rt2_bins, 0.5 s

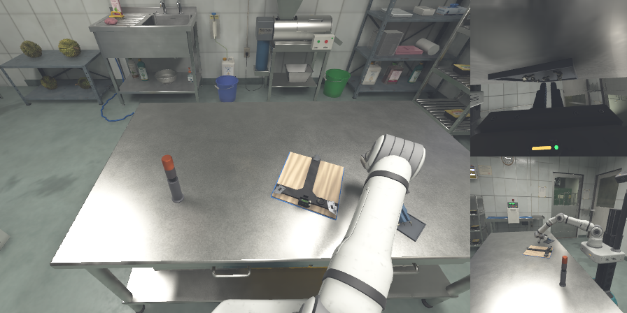R 443 -441 26, -82 -32 -47, 37 -93 0, 8. Base. Head 0 43. Camera 7 151 731, 73 1 -69, 1 -100 0

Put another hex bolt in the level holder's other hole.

0 128 128 120 128 128 129 234 128 128 128 128 128
